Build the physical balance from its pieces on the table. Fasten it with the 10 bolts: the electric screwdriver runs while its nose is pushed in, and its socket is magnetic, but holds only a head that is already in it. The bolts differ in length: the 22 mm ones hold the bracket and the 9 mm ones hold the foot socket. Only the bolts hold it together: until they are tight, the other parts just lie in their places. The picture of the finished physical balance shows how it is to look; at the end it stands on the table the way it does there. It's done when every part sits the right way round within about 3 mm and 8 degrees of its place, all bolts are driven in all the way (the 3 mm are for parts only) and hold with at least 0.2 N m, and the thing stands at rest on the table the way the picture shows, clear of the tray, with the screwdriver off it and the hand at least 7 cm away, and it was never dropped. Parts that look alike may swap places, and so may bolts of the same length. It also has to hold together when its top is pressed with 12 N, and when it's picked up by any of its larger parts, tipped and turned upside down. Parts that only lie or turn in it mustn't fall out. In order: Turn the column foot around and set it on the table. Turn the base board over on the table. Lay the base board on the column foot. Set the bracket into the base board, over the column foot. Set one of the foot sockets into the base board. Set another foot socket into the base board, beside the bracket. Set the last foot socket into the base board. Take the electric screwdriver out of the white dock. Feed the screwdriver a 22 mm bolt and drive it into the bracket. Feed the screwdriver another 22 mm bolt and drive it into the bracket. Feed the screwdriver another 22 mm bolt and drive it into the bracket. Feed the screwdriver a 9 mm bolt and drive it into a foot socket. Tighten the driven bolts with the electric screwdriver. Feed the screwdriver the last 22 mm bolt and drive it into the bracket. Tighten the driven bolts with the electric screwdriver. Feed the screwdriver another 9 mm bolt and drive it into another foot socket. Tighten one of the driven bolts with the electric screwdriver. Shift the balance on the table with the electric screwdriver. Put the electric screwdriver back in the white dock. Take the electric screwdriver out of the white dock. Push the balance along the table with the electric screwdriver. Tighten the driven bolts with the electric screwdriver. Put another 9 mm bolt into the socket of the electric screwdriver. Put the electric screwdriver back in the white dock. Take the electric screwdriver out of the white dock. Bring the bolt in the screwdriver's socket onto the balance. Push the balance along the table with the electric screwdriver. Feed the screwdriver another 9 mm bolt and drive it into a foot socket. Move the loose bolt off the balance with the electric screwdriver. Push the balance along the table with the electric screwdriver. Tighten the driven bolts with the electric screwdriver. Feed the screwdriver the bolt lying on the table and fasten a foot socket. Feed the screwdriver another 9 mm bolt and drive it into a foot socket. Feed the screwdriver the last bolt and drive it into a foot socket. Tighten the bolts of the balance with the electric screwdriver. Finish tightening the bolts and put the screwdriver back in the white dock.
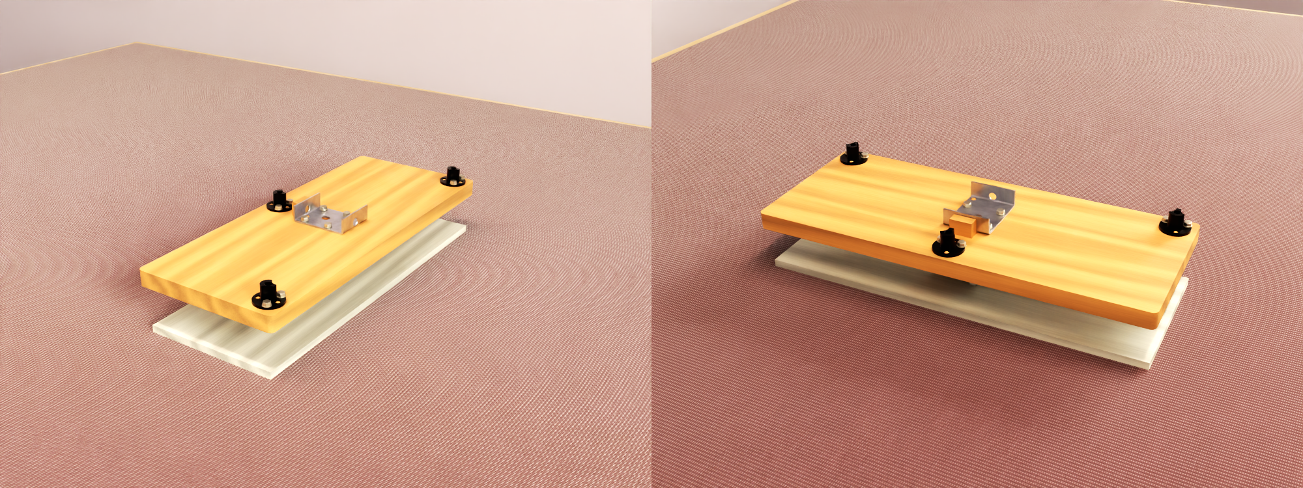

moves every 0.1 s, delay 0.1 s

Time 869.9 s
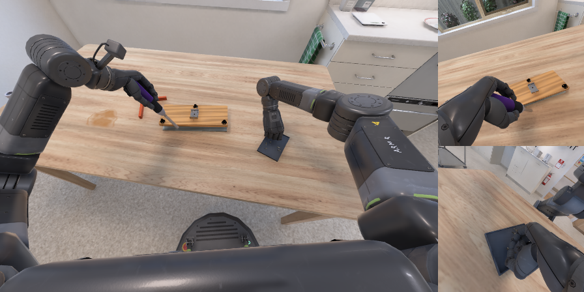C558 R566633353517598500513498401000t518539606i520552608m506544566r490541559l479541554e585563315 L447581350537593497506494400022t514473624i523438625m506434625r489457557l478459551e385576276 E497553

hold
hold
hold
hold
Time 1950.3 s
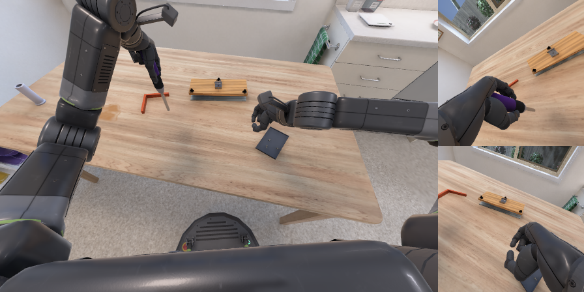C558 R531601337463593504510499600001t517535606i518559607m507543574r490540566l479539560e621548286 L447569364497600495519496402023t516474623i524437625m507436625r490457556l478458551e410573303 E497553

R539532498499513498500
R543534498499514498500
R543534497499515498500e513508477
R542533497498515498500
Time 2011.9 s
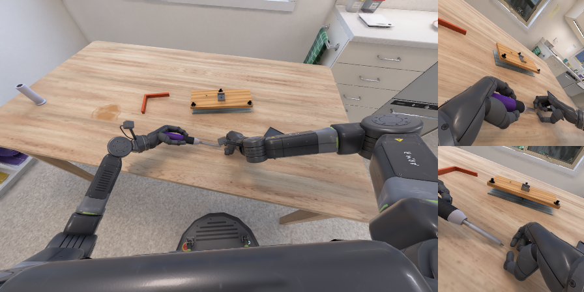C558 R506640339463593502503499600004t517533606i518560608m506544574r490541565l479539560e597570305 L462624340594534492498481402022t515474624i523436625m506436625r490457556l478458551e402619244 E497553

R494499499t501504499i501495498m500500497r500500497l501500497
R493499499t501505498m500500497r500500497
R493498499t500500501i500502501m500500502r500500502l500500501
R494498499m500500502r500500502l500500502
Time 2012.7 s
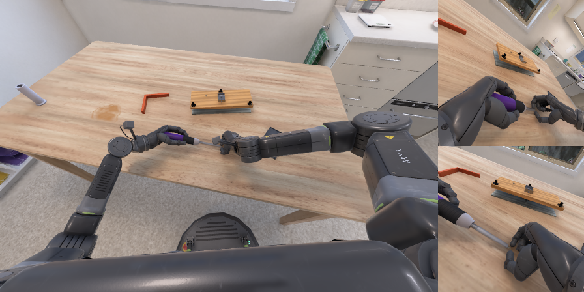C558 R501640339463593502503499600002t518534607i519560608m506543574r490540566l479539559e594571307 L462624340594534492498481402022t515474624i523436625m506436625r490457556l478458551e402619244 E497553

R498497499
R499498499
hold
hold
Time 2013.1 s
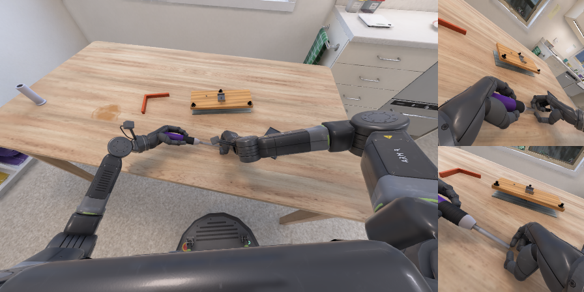C558 R500639339463593502503498600002t518534607i519560608m506543574r490540566l478539560e593571308 L462624340594534492498481402022t515474624i523436625m506436625r490457556l478458551e402619244 E497553

hold
hold
hold
hold
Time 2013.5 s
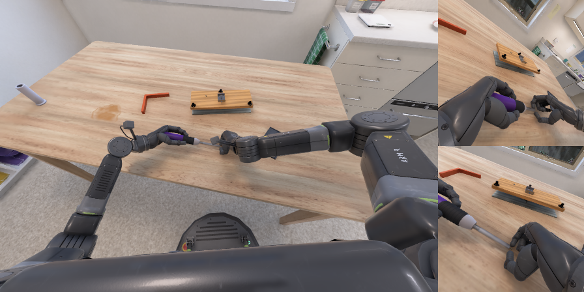C558 R500639339463593502503499600002t518534607i519560608m506543574r490540566l478539560e593571308 L462624340594534492498481402022t515474624i523436625m506436625r490457556l478458551e402619244 E497553

hold
hold
hold
hold
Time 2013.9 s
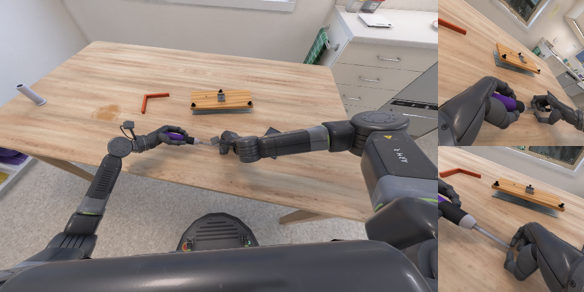C558 R500639339463593502503499600002t518534607i519560608m506543574r490540566l478539560e593571308 L462624340594534492498481402022t515474624i523436625m506436625r490457556l478458551e402619244 E497553

Rt500503500i500497500
Rt500505500i500495500
Ri500495500
Ri501495500
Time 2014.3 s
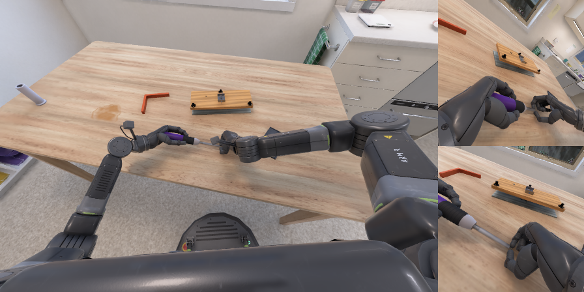C558 R500639339463593502503499600000t518538607i519556608m506543574r490540566l478539560e593571308 L462624340594534492498481402022t515474624i523436625m506436625r490457556l478458551e402619244 E497553

Ri501495499
Rt500500499i500498499
Rt501505496i501495496m500500498r500500498l500500498
Rt502510494i502491494m500500497r500500497l501500497
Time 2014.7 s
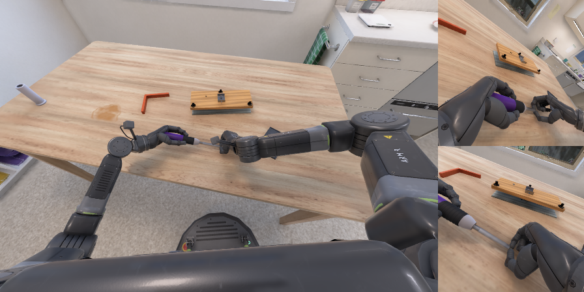C558 R500639339463593502503499600000t517538607i519553608m506543574r490540566l478539560e593571308 L462624340594534492498481402022t515474624i523436625m506436625r490457556l478458551e402619244 E497553

Rt501510494i502490494m500500497
Rt501510494i502490494m500500497r500500497l501501497
Rt501510495m500500497r500500497 Lt502476492
R500497499i502490494m500500497l500500498
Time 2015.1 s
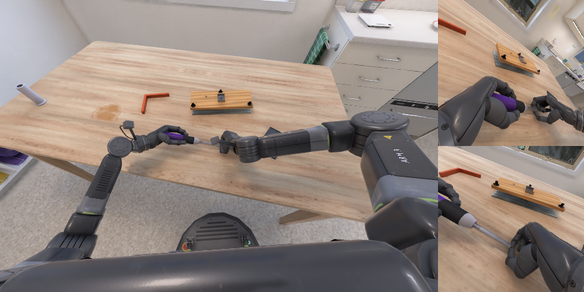C558 R500639339463593502503499600000t518541605i519551607m506543570r490540562l479540556e593571308 L462624340594533492498481402023t516474624i524436625m506436625r490457556l478458551e402619244 E497553

Rt501510495m500500497r500501497l500500498
Rm500500497l500500498
R500499499t501511494i502489493m500500497r500501497l500501498
Rm500500497l500501498 Lt501476492
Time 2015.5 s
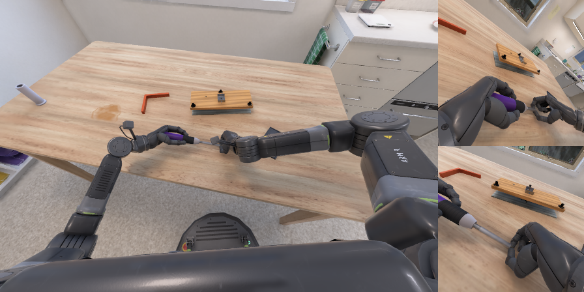C558 R500639339463593502503499600000t518542606i520551608m506544566r490541559l479540553e593571308 L462624340594533492498481402022t516474624i524436625m506436625r490457556l478458551e402619244 E497553

Rr500501498
Ri502489492m500501498l500501499
Rr500501499l500501499
Rm500501499r500502499
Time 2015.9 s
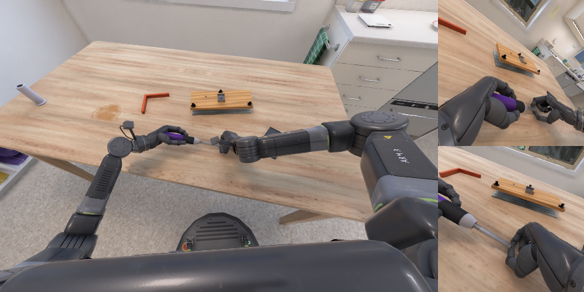C558 R500639339463593502503499600000t518542606i520550608m506544563r490542556l478541551e593571308 L462624340594533492498481402022t516474624i524436625m506436625r490457556l478458551e402619244 E497553

hold
hold
hold
hold
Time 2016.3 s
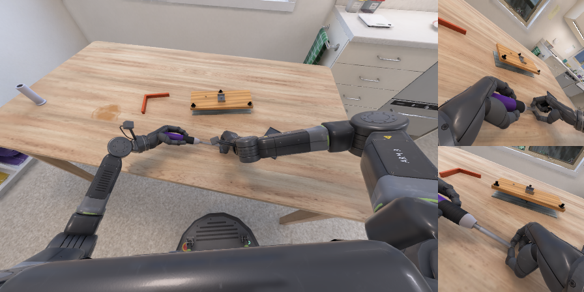C558 R500639339463593502503499600000t518542606i520550608m506545563r490543556l478542551e593571308 L462624340594533492498481402022t516474624i524436625m506436625r490457556l478458551e402619244 E497553

hold
hold
hold
hold
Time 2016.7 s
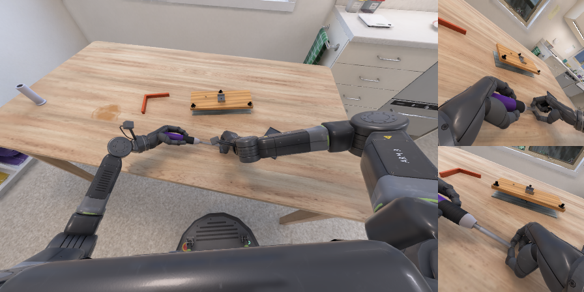C558 R500639339463593502503499600000t518542606i520550608m506545563r490543556l478542551e593571308 L462624340594533492498481402022t516474624i524436625m506436625r490457556l478458551e402619244 E497553

hold
hold
hold
hold
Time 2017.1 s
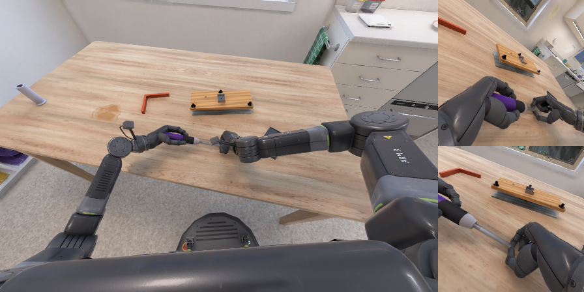C558 R500639339463593502503499600000t518542606i520550608m506545563r490543556l478542551e593571308 L462624340594533492498481402022t516474624i524436625m506436625r490457556l478458551e402619244 E497553

hold
Lt500476492
hold
hold
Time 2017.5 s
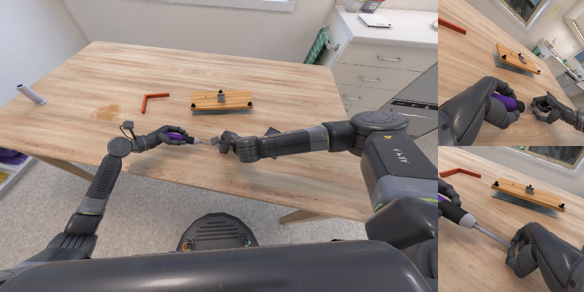C558 R500639339463593502503499600000t518542606i520550608m506545563r490543556l478542551e593571308 L462624340594533492498481402022t516474624i524436625m506436625r490457556l478458551e402619244 E497553

hold
hold
hold
hold
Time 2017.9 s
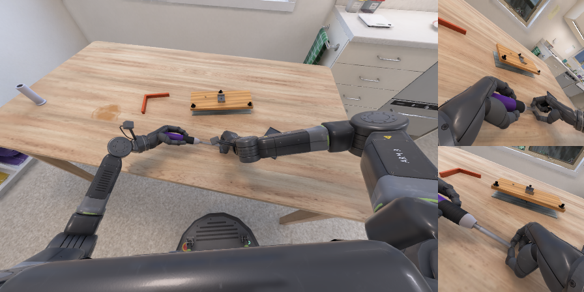C558 R500639339463593502503499600000t518542606i520550608m506545563r490543556l478542551e593571308 L462624340594533492498481402022t516474624i524436625m506436625r490457556l478458551e402619244 E497553

hold
hold
hold
hold
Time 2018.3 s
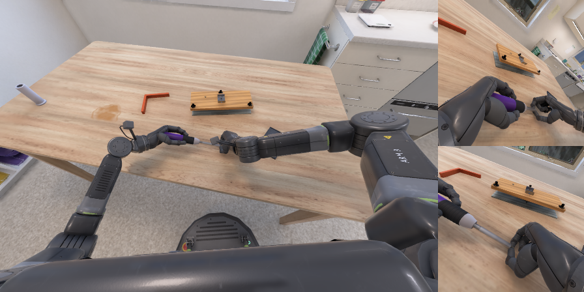C558 R500639339463593502503499600000t518542606i520550608m506545563r490543556l478542551e593571308 L462624340594533492498481402022t516474624i524436625m506436625r490457556l478458551e402619244 E497553

hold
hold
hold
Rt501506496i501494495m500499503r500499502l500499501
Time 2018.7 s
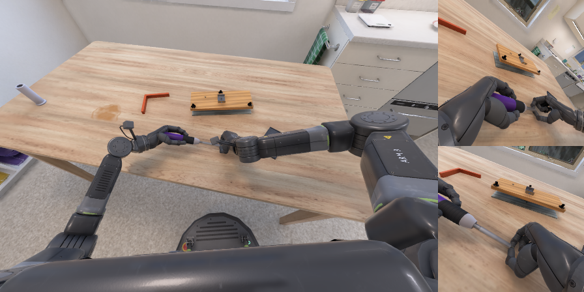C558 R500639339463593502503499600000t518542606i520550608m506545563r490543556l478542551e593571308 L462624340594533492498481402022t516474624i524436625m506436625r490457556l478458551e402619244 E497553

Rt500498499i499503498m500498507r500498507l501498505
Rt500493501i499509500m500499507l501497506
Rm500500505l501499506
Rt500494501i499506501r500500502
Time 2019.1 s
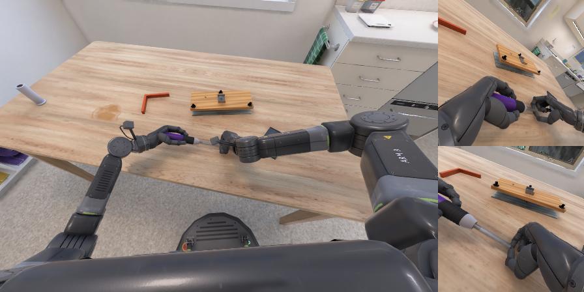C558 R500639339462593502503498600000t518538606i519557607m507543570r490541562l479539556e593571308 L462624340594533492498481402022t515474624i523436625m506436625r490457556l478458551e402619244 E497553

Ri500502500m500500502r500500502l500500502 Lt502476492
Rt500499500m500500502l500500502
Rm500500502r500500502l500500501
R502499499m500500502r500499501
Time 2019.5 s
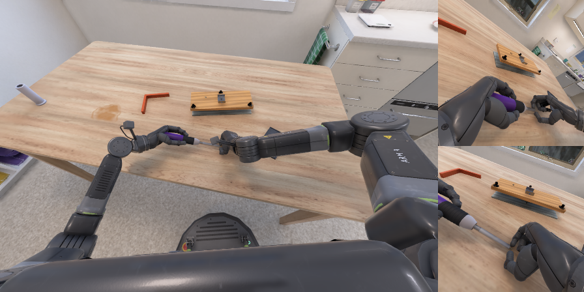C558 R500639339463593502503498600003t518534606i518560608m507543572r490541564l479539559e593571308 L462624340594534492498481402022t515474624i523436625m506436625r490457556l478458551e402619244 E497553

R504499499r500499501
R505500499r500499501
R507500499
R509499499
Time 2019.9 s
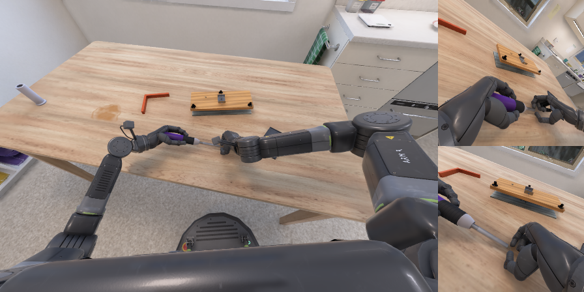C558 R502639339463593502503498600003t518534607i518560608m507543574r490540566l479539560e594571307 L462624340594534492498481402022t515474624i523436625m506436625r490457556l478458551e402619244 E497553

R511498499e509495496
R510499499
R507499499
hold
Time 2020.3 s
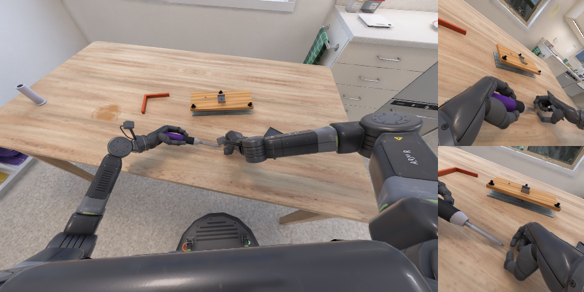C558 R505639339463593503503498600003t518534607i518560608m507543574r490540566l479539560e597570306 L462624340594534492498481402022t515474624i523436625m506436625r490457556l478458551e402619244 E497553

hold
hold
hold
Lt503476492
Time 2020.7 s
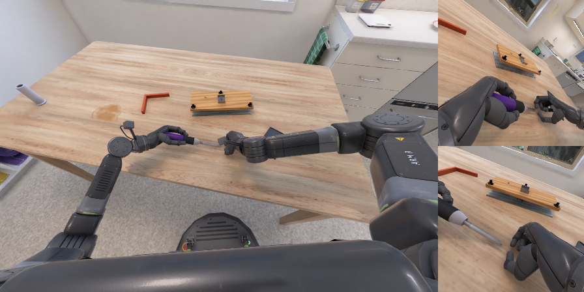C558 R506639339463593502503498600003t518534607i518560608m507543574r490540566l479539560e598570305 L462624340594534492498481402022t515474624i523436625m506436625r490457556l478458551e402619244 E497553

hold
hold
hold
hold
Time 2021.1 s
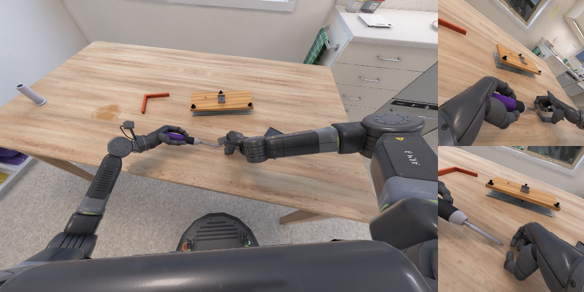C558 R506639339463593502503498600003t518534607i518560608m507543574r490540566l479539560e598570305 L462624340594534492498481402022t515474624i523436625m506436625r490457556l478458551e402619244 E497553

hold
hold
hold
hold
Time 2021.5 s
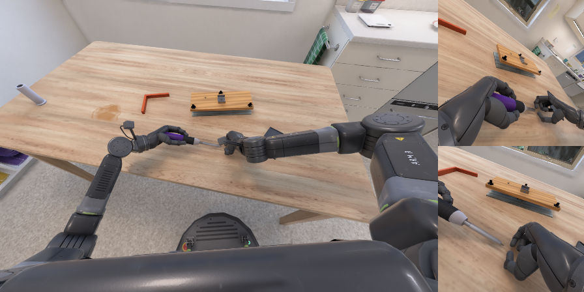C558 R506639339463593502503498600003t518534607i518560608m507543574r490540566l479539560e598570305 L462624340594534492498481402022t515474624i523436625m506436625r490457556l478458551e402619244 E497553

hold
hold
hold
hold
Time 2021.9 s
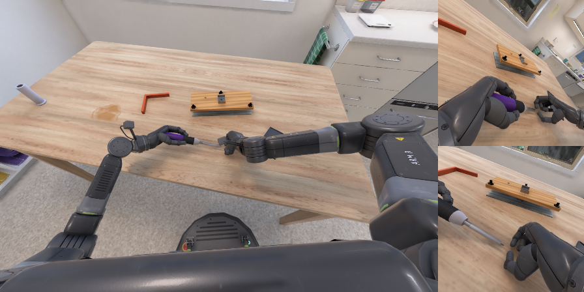C558 R506639339463593502503498600003t518534607i518560608m507543574r490540566l479539560e598570305 L462624340594534492498481402022t515474624i523436625m506436625r490457556l478458551e402619244 E497553

hold
hold
hold
hold
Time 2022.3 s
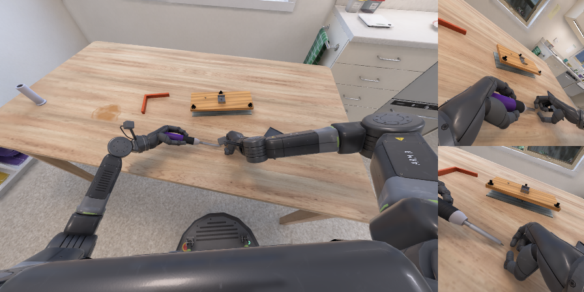C558 R506639339463593502503498600003t518534607i518560608m507543574r490540566l479539560e598570305 L462624340594534492498481402022t515474624i523436625m506436625r490457556l478458551e402619244 E497553

hold
hold
hold
hold
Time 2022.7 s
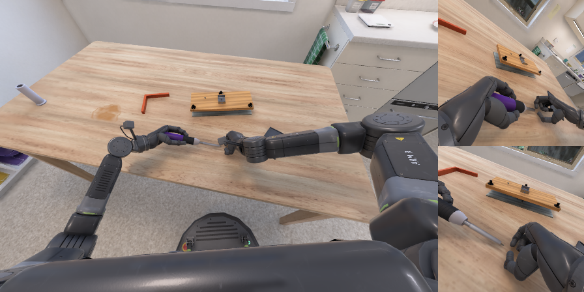C558 R506639339463593502503498600003t518534607i518560608m507543574r490540566l479539560e598570305 L462624340594534492498481402022t515474624i523436625m506436625r490457556l478458551e402619244 E497553

hold
hold
hold
Li498511497
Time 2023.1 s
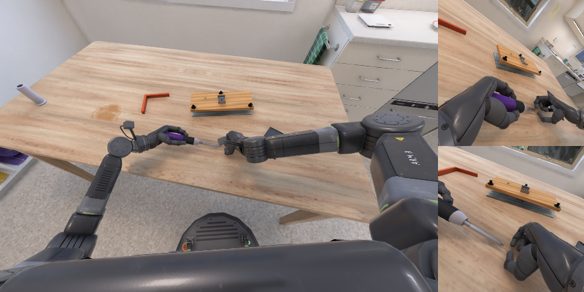C558 R506639339463593502503498600003t518534607i518560608m507543574r490540566l479539560e598570305 L462624340594534492498481402022t515474624i523436625m506436625r490457556l478458551e402619244 E497553

hold
hold
hold
hold
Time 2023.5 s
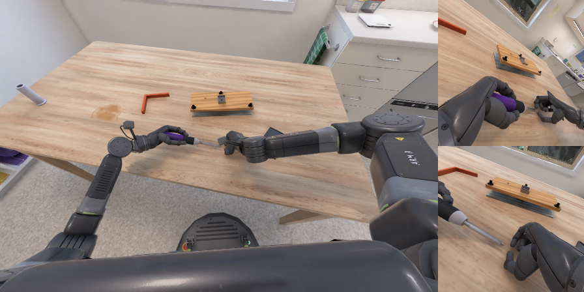C558 R506639339463593502503498600003t518534607i518560608m507543574r490540566l479539560e598570305 L462624340594534492498481402023t515474624i523436625m506436625r490457556l478458551e402619244 E497553

hold
hold
hold
hold
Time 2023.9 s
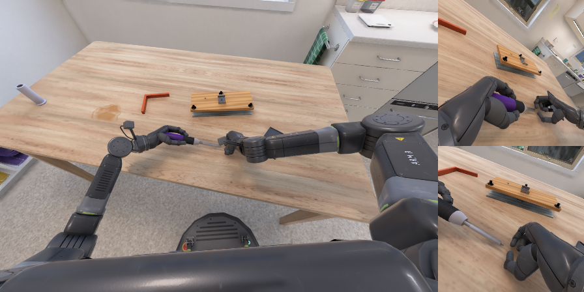C558 R506639339463593502503498600003t518534607i518560608m507543574r490540566l479539560e598570305 L462624340594534492498481402023t515474624i523436625m506436625r490457556l478458551e402619244 E497553

hold
hold
hold
hold
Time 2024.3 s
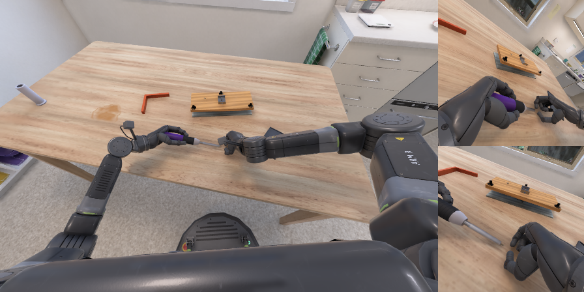C558 R506639339463593502503498600003t518534607i518560608m507543574r490540566l479539560e598570305 L462624340594534492498481402023t515474624i523436625m506436625r490457556l478458551e402619244 E497553

hold
hold
hold
hold
